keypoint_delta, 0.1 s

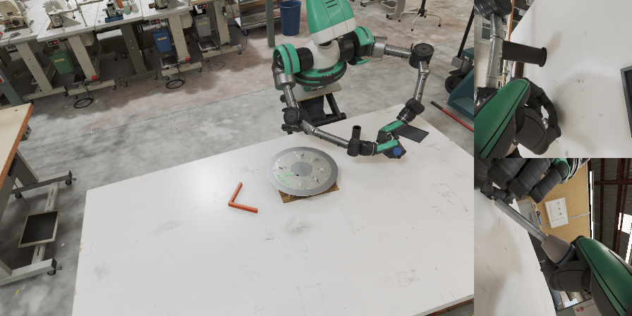R 596 1016 1051, 67 59 -45, 74 -55 39, 0, tips 35 64 103, 20 37 69, 5 36 69, -9 32 64, -22 30 62. L 575 1064 1189, -11 85 -52, 98 0 -20, 0, tips 17 -40 106, 19 -50 107, 7 -45 62, -10 -43 56, -22 -41 51. Base. Camera 1064, -8 66 75, 99 13 0

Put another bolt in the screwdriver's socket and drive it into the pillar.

R500498498499501500499502500t499502499i501506487m500507488r499510492l500509487 L500502500t501494497i501504497m500501500r500500499l501501501 B500500500
